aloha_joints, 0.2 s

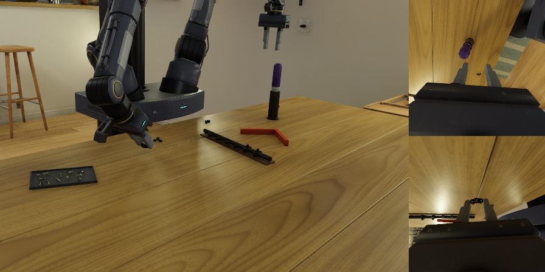R joints 4 51 -47 88 44 81 -164, 420 -318 37, -13 64 -75, -98 -21 -1, 29. L joints -33 1 -41 98 -19 79 95, 372 339 282, -1 -1 -100, -98 -18 1, 38. Torso joints 455. Base. Camera 1264 -976 397, -65 70 -30, 72 69 5
[-0.574, 0.019, -0.719, 1.702, -0.339, 1.385, 1.664, 0.35, 0.076, 0.892, -0.814, 1.536, 0.765, 1.408, -2.855, 0.27, 0.455, 0.000, 0.000, 0.000]

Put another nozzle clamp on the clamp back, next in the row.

[-0.573, 0.020, -0.719, 1.704, -0.339, 1.383, 1.665, 0.35, -0.071, 0.858, -0.864, 1.574, 0.718, 1.340, -2.818, 0.23, 0.455, 0.000, 0.000, 0.000]
